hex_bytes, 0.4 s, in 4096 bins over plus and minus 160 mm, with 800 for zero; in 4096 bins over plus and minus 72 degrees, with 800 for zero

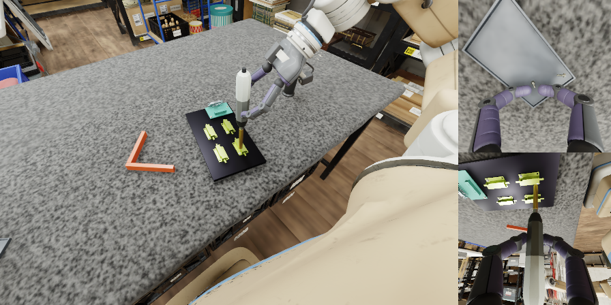R 32 273 337, -62 77 -16, 25 0 -97, 20, tips 0 -18 145, 0 19 145. L -513 444 73, -1 100 0, -80 -1 61, 9, tips 0 13 130, 0 -13 131. Base. Head -37 52. Camera 454, 0 79 61, 100 0 0

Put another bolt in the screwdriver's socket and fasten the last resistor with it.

800800800800800800F5A8008008008008008008067FC8237FE7FA7F3EE9800800800800800800800800800800800
